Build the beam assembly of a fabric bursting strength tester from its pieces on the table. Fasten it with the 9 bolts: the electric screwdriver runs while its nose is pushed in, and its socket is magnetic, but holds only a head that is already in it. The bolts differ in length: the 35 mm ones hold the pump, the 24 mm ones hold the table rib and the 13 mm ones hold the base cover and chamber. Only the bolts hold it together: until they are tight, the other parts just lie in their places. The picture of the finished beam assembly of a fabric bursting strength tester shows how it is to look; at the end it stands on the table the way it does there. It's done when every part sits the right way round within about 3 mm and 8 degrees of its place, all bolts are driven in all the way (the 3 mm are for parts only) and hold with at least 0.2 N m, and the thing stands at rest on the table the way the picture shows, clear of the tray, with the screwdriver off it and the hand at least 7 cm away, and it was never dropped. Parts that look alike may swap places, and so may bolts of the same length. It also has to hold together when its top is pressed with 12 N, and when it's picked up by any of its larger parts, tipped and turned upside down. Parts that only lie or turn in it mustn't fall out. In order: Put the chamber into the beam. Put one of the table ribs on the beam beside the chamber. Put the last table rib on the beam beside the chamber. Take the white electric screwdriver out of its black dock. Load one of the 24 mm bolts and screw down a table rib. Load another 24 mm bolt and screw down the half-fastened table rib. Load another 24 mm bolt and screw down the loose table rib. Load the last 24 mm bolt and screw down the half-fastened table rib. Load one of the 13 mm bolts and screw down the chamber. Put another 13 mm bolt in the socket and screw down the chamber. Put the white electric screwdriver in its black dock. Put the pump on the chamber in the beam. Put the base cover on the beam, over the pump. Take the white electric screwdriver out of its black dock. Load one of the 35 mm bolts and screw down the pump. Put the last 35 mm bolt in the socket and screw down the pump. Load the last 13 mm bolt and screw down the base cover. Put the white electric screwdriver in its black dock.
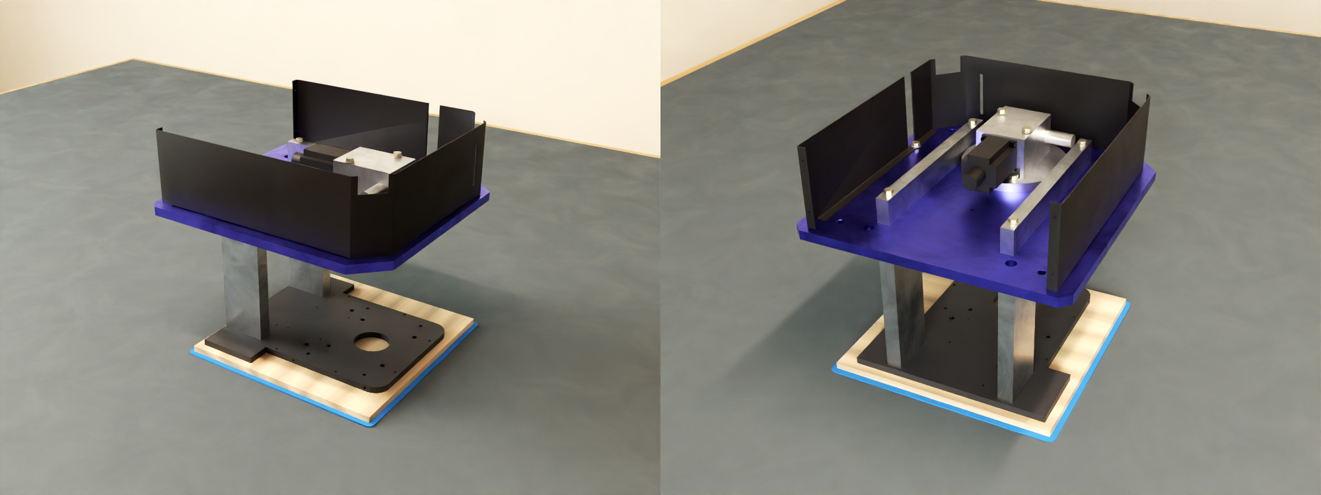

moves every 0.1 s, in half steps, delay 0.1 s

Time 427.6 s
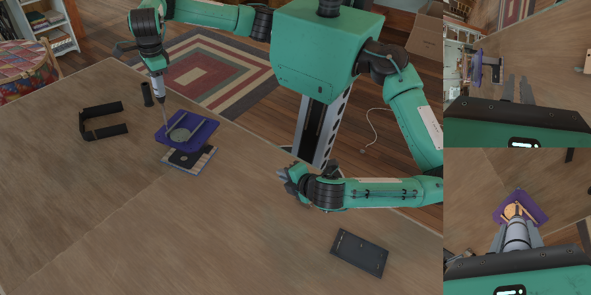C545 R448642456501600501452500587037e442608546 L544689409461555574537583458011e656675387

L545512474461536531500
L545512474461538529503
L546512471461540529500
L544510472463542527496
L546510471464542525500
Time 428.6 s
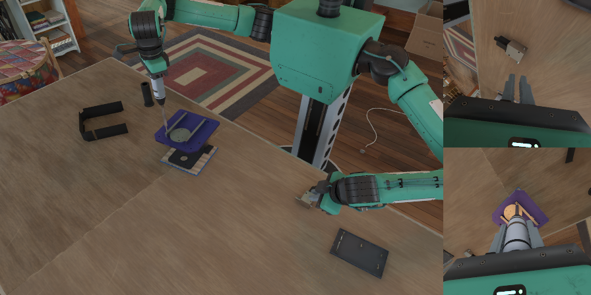C545 R448643456501600501452500588037e442609547 L568697393474582551451534420010e671667389

L544506472470552516500
L544506472470552516500e522478504
L544508472470552513500
L544508472471554510500
L541510475472556509500
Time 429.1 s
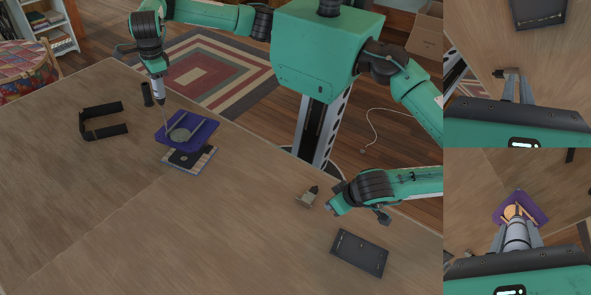C545 R448643456501600501452500587037e442608547 L579700385482591537416505447010e678662391

L541510475474556508500
L543510474476556507500
L545510474476556504500
L546508476475558502500
L546504476477558501500
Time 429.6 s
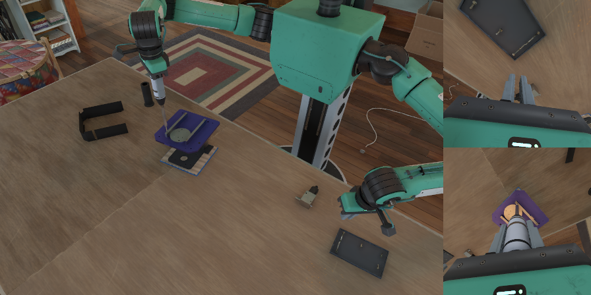C545 R448643456501600501452500588037e442608547 L590703378491597522400492496010e684657393

L545506474478558500500
L543510474479556497500
L539516476481550496500
L533520480483544497500
L521524488490528500500
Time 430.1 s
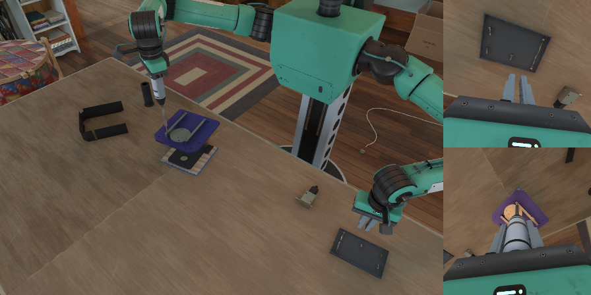C545 R448643456501600501452500588037e442608547 L602706371499600504412497547010e691651396

L510528493496514501500
L504520499
hold
hold
L501498502
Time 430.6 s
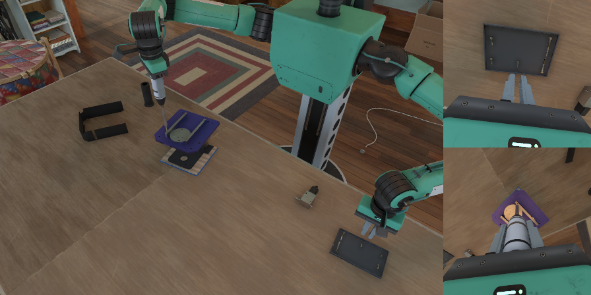C545 R448643456501600501452500588037e442608546 L604711369500600500419500559010e693650397

hold
hold
hold
hold
hold
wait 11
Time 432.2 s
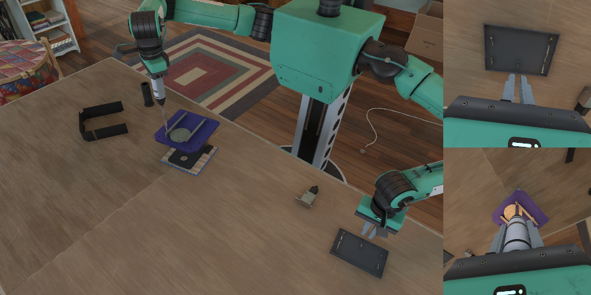C545 R448643456501600501452500588037e442608547 L605711369500600500419500558010e693650397

hold
hold
hold
hold
hold
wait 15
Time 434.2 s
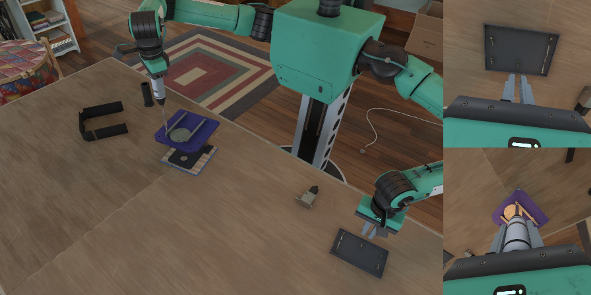C545 R448643456501600501452500588037e442608547 L605711369500600500419500558010e693650397

hold
hold
hold
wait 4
L498502501
R499498503 L494514495499498498500
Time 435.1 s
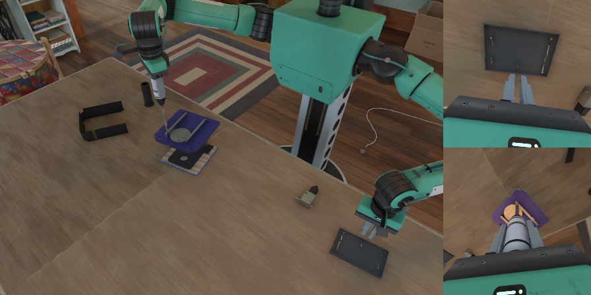C545 R448643456501600501452500588037e442608547 L605711369500600500419500558010e693650397

R499500503 L492526491499496498500
R499502503 L494530495500496500500
L497526499
R503498505 L500520500
R502500503 L501514502
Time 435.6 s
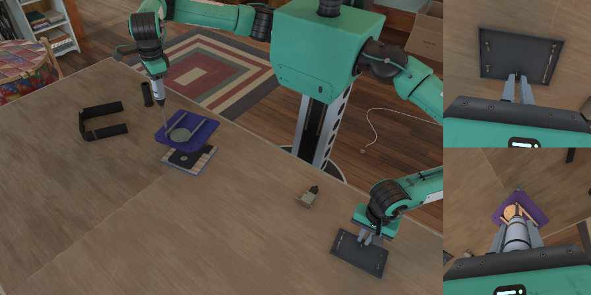C545 R448644456501600501452500588037e442609547 L603718367500600500417500556010e691654397

R499500503 L501510502
R497500502 L500508500
L500506500
R499498503 L501504502500500500503
R502498503
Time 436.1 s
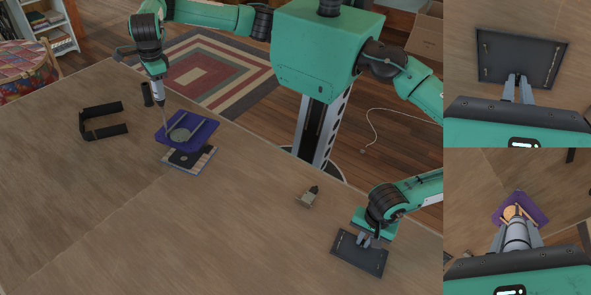C545 R447645456501600501452500588037e442609547 L603721367500600500418500557010e691655397

L501500502500500500493
R502498503
L499500503500498500487
hold
R500498500
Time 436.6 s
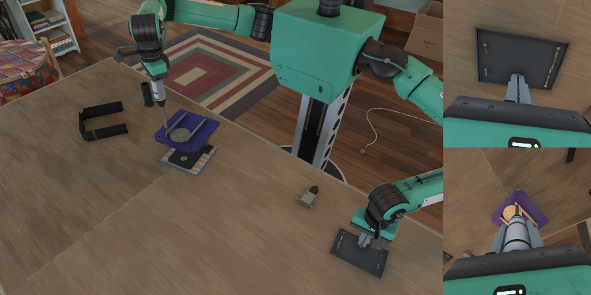C545 R448645456501600501452500588037e442609547 L603721367500600500417500556001e691655397

R501498502
hold
hold
hold
hold
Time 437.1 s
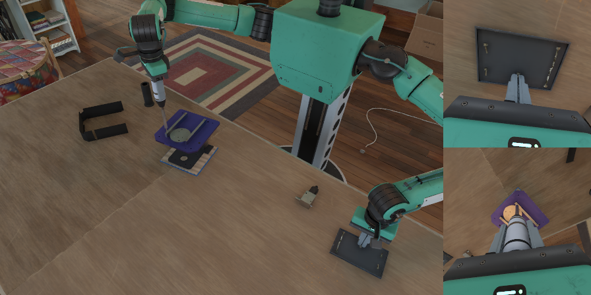C545 R448646456501600501452500587037e442610547 L603721367500600500417500556001e691655397

hold
hold
hold
hold
hold
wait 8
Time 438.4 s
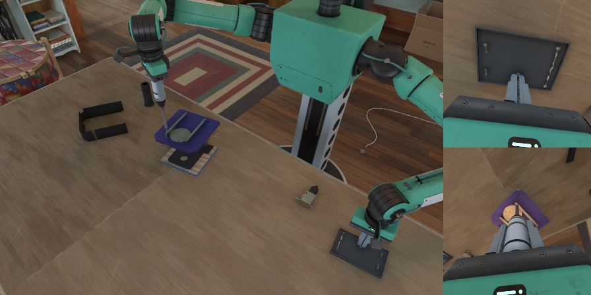C545 R448646456501600501452500587037e442610547 L603721367500600500417500556002e691655397

L501498502
R502502503 L501484504
R502508503 L497464507500496500500
R502512503 L489456512506484501500
R502512503 L479460519510472500500
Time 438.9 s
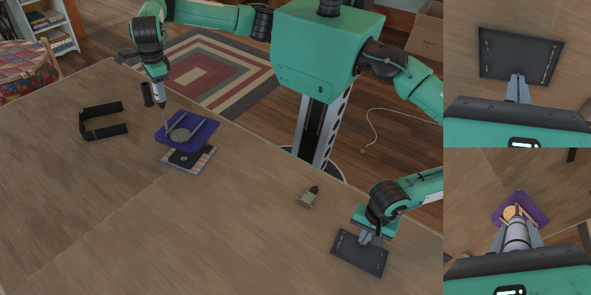C545 R448647456501600501452500588037e441610547 L603717367500600500416500554002e691655397

R502510503 L473472521513466501500
R501508502 L471482522513464501500
R501506502 L473488521511464502500
R504508502 L473490521511464502500
R501508502 L473490521513462501500e482510491
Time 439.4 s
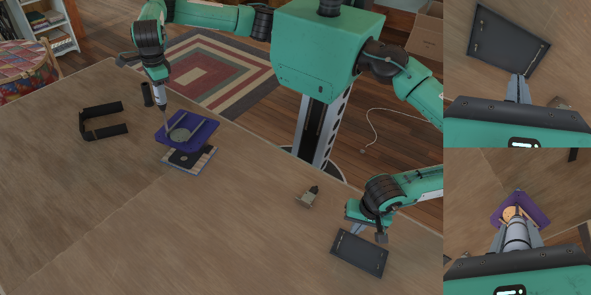C545 R448650456501600501452499588037e441611547 L595711372497599511403494524002e687657394

L474490522513462501500
L472490524514464500500
R501506502 L472492524514464500500
L471490522513464498500
R501508502 L474488525513464498500
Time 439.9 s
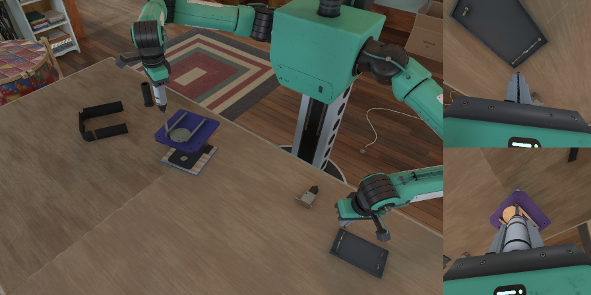C545 R448650456501600501452499588037e441611547 L588709378491597521401493489002e683660393

L474486525515464497500
L474488525517464496500
L471488522517466496500
L470488520515466494500
R499506503 L470488520515466494500
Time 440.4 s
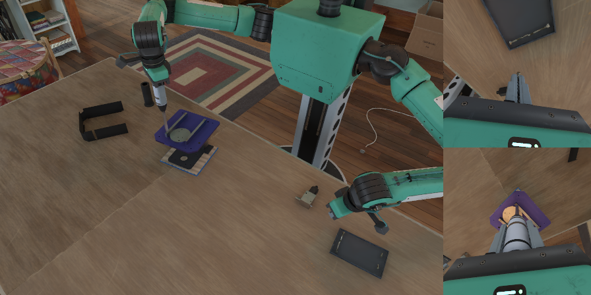C545 R448650456501600501452499588037e441612547 L581707384486594531409500458002e679664392

L471490522517466493500
L474490522517466493500
R500508500 L471490522517466493500
L473490521518466490500
R501508502 L471490522518466490500
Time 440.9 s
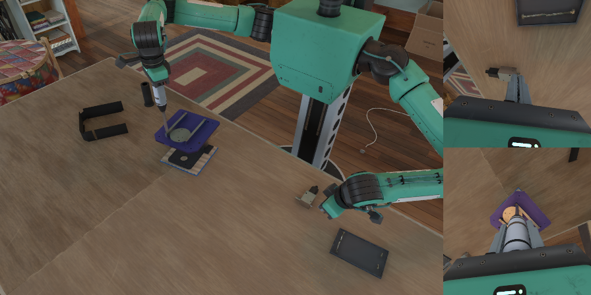C545 R448650456501600501452499588037e441612547 L573704389480590540428514432002e674667391

L471488522518468490500
L471486522519468489500
L471488522521468488500
R502508503 L471490522521468488500
R501508504 L471490522521470488500
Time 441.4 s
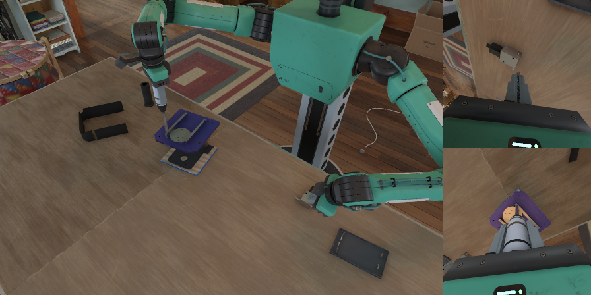C545 R448651456501600501452499588037e441612547 L566702394476584549453534418002e669670390

L471488522521470488500
L471488522520470487500
L469488521520470487500
L469488521522472485500e477506494
L471486522522472485500
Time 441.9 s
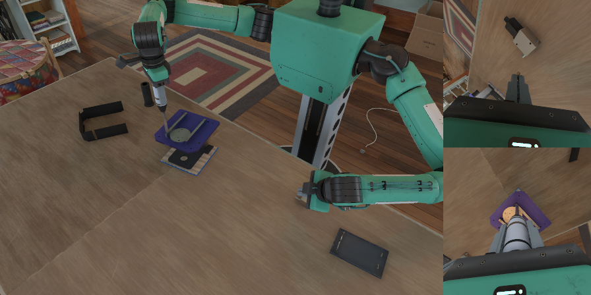C545 R448651456501600501452500587037e441612548 L558699400471577557482554418002e664673389

L474486522520472484500
L475488524522472483500
L474488522523474484500
L472486524523474484500
L471486522524474482500
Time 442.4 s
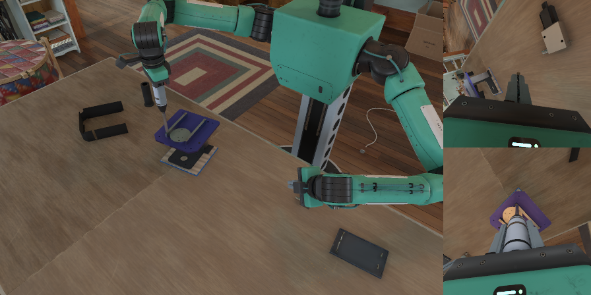C545 R448651456501600501452500587037e441612548 L551696405467569564510570430002e659675388

L473488521524476482500
L473490521524476482500
L474488522524476482500
L473486521523478480500
L475486520524478479500
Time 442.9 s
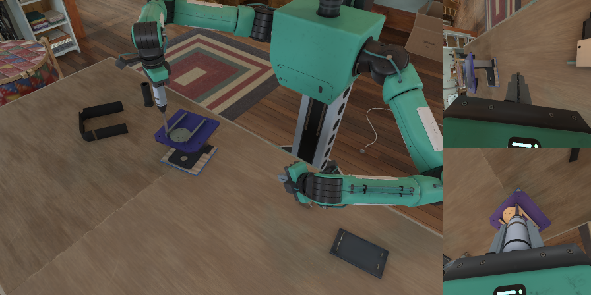C545 R448651456501600501452500587037e441612548 L543693411463561570537579451002e654677388

L475486520524478479500
L475488520525478480500
L472488524525480480500
L472488524526482478500
L472488519526482478500
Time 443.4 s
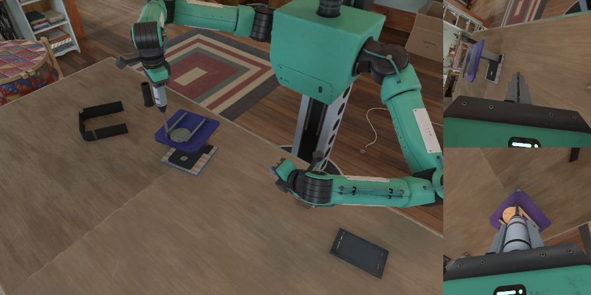C545 R448651456501600501452500587037e441612548 L536690416460551576560577479002e649679388

L472490519526482478500
L472490519526482478500
L474486518526482478500
L473484521526484475500e476500497
L473486521526486475500
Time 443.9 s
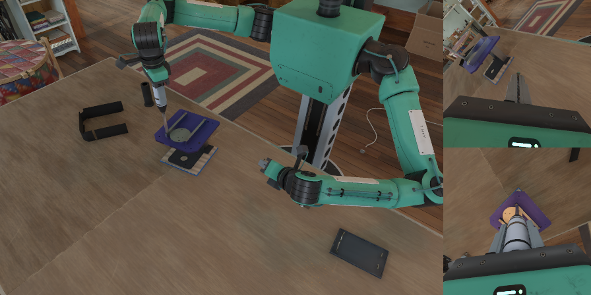C545 R448651456501600501452500587037e441612548 L528687421457541580576564508002e643682388

L473488521526486475500
L473490521528486476500
L473490521528486476500
L475490520526488475500
L476488521526490475500
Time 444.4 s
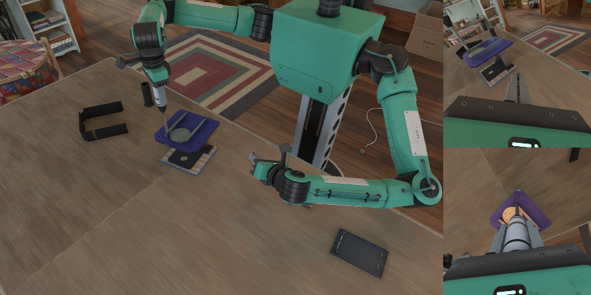C545 R448651456501600501452500587037e441612548 L521685426455531584586540531002e638683388

L476488521526490475500
L476486521528488476500
L473486521528488476500
L475488517526490478500
L480490513521492481500
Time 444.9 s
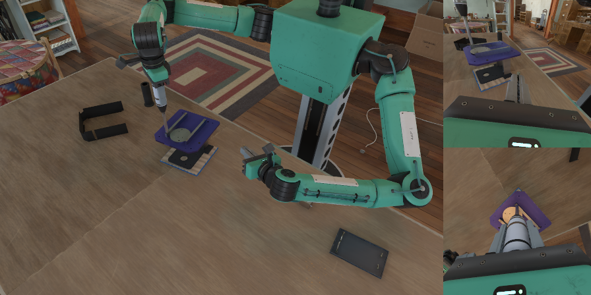C545 R448651457501600501452500587037e441612548 L514682431453520586588510546002e632685389

L488492508511496488500
hold
L501498502500500500500
hold
hold
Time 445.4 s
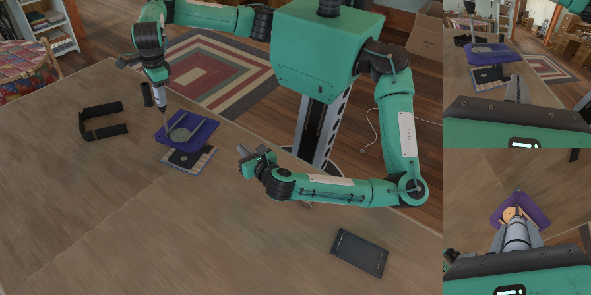C545 R448651457501600501452500587037e441612548 L512681432452517586587500549002e630685390

hold
hold
R501506502
hold
R501506502
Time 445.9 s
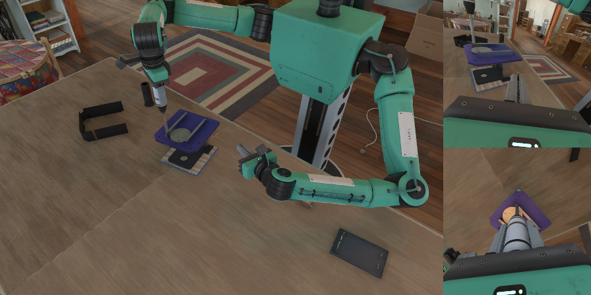C545 R448651456501600501452500587037e441612548 L512681432452517586587501549002e630685390

R501506502
R501508502
hold
hold
hold
